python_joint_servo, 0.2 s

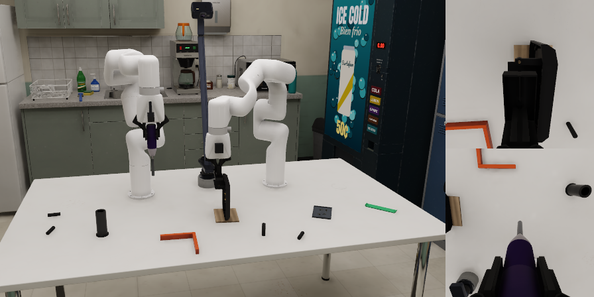R joints 15 -29 -5 120 -2 89 13, 380 -289 377, 0 0 -100, -5 -100 0, 35. L joints 45 2 4 118 0 61 -138, 367 -27 211, -1 1 -100, 12 99 1, 0. Camera 1999 -380 785, -94 21 -28, 22 98 0
right.servo_j([0.254, -0.510, -0.089, 2.087, -0.043, 1.562, 0.226])
right.gripper.move(0.035)
left.servo_j([0.788, 0.029, 0.074, 2.055, 0.000, 1.068, -2.405])
left.gripper.move(0.000)

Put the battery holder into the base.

right.servo_j([0.254, -0.509, -0.089, 2.084, -0.043, 1.565, 0.226])
right.gripper.move(0.000)
left.servo_j([0.789, 0.037, 0.077, 2.067, -0.004, 1.047, -2.404])
